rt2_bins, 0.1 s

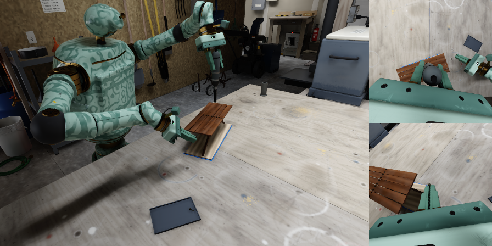R 564 -176 140, 71 35 -61, 34 -93 -12, 2. L 619 12 372, 31 -26 -92, -64 -77 0, 31. Base. Camera 782 -847 601, -30 82 -48, 95 31 -6

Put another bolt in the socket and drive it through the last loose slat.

0 129 146 134 132 113 143 255 128 128 128 128 128 128 255 128 128 128
